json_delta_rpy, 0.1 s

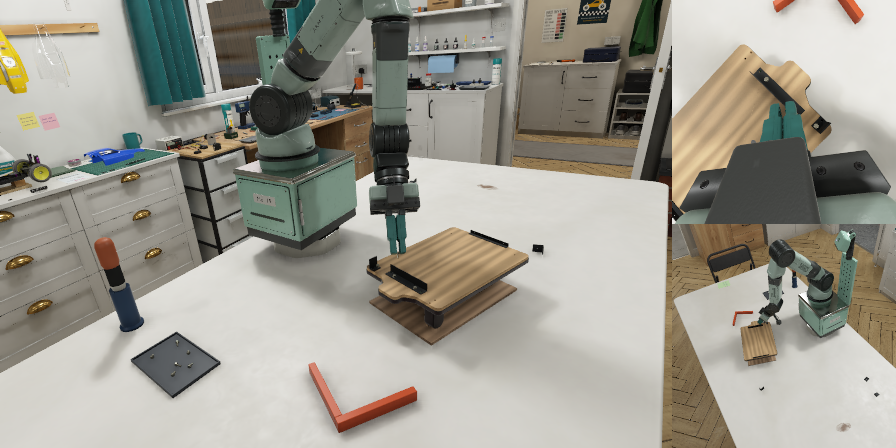R 372 -142 139, 33 -47 -82, -81 -58 0, 6. Camera 717 -763 517, -57 71 -41, 80 59 -8

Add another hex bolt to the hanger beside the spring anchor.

{"arm": {"position": {"x": -2.2, "y": -3.6, "z": 0.6}, "rotation": {"roll": 3.7, "pitch": 2.3, "yaw": 1.2}, "grip": 0.00}}
